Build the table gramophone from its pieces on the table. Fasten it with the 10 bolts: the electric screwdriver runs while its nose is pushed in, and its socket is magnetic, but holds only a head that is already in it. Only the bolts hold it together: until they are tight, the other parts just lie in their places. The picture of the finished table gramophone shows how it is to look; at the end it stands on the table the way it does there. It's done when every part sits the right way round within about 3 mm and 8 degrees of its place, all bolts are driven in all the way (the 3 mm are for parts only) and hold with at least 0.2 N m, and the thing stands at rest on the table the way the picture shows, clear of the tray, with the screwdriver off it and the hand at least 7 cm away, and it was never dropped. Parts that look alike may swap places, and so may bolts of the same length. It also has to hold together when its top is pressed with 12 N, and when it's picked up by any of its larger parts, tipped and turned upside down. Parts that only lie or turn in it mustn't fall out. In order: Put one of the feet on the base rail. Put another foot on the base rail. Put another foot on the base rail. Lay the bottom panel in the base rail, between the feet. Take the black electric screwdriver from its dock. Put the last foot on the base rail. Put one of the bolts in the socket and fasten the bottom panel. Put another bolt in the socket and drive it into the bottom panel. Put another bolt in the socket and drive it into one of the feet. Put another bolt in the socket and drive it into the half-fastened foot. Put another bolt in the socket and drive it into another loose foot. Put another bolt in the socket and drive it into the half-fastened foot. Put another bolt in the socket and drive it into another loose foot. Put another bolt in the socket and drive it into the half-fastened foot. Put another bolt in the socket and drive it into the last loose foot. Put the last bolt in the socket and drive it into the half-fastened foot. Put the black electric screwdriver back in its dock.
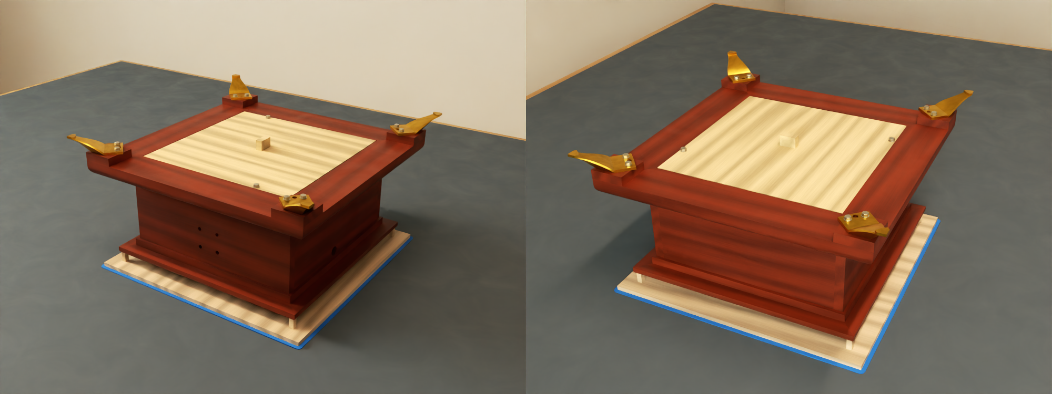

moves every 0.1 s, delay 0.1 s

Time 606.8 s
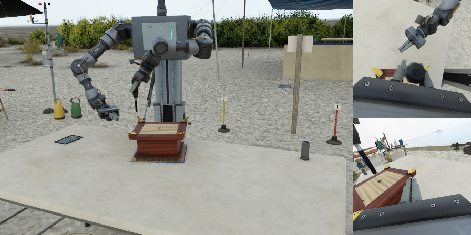C514 R416620715556516419418500443002e348560798 L431583722445582517529499596031e525527728

L455497486499494500500
L463497489499495500500
L476500492499496500500
L486504495
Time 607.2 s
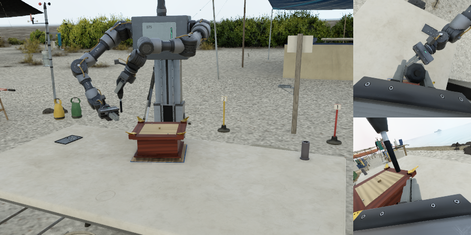C514 R416620715556516419418500443002e348560798 L414582717444582513522500598031e509523731

L494505497500499501500
L498505498
L500503500
hold
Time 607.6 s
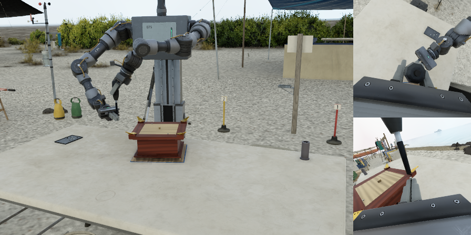C514 R416620715556516419418500443002e348560798 L411585716443581512520500598031e507524732

hold
hold
L501499500
hold
